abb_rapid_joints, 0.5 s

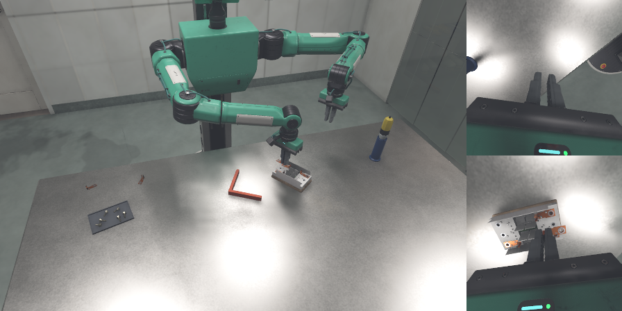R joints 87 -3 -95 73 -92 84 -46, 573 150 84, 0 0 -100, -84 -55 0, 4. L joints 84 81 -83 125 90 -92 -10, 434 401 152, 0 0 -100, -81 -58 1, 11. Torso joints 557. Base. Camera 1457 -287 943, -74 19 -65, 25 97 -1
T_ROB_R: MoveAbsJ [86.8,-3.4,-95.5,73.5,-91.8,84.0,-46.0], vmax, fine, tool0;
T_ROB_R: g_MoveTo 3.7;
T_ROB_L: MoveAbsJ [84.2,81.1,-82.7,125.3,90.1,-91.8,-10.5], vmax, fine, tool0;
T_ROB_L: g_MoveTo 10.7;
Set_torso [557.3];
Set_base [0.0,0.0,0.0];

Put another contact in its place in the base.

T_ROB_R: MoveAbsJ [85.9,-5.2,-95.8,70.4,-92.4,82.9,-50.0], vmax, fine, tool0;
T_ROB_R: g_MoveTo 4.3;
Set_base [0.0,0.1,0.0];
